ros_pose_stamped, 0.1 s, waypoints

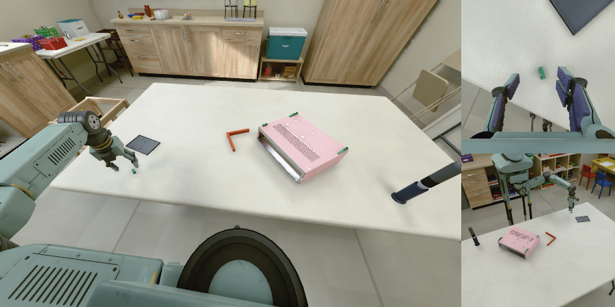R 562 503 58, 12 6 -99, 52 -85 1, 65. Base. Camera 233 11 578, 65 9 -75, 13 -99 0
pose: {position: {x: 0.5620, y: 0.5033, z: 0.0580}, orientation: {x: -0.960, y: -0.272, z: -0.066, w: 0.011}}
gripper: {position: 0.0654}
base: {forward: 0.0000, left: 0.0000, turn_left: 0.000}

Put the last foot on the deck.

pose: {position: {x: 0.5614, y: 0.5028, z: 0.0564}, orientation: {x: -0.915, y: -0.399, z: -0.055, w: 0.017}}
gripper: {position: 0.0617}
base: {forward: 0.0002, left: 0.0000, turn_left: 0.000}
